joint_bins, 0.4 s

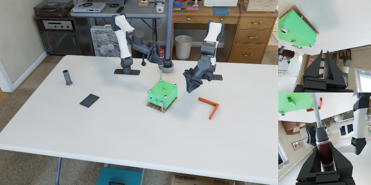R joints 35 -22 123 9 50 -10, 288 -10 250, 21 94 -26, -97 23 5, 33. L joints 13 9 91 51 61 -40, 438 157 165, 32 -56 -76, 87 49 1, 14. Camera 1448 96 979, -75 -17 -64, -18 98 -5

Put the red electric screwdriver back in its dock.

127 129 126 131 121 122 79 99 148 91 159 115 99 48
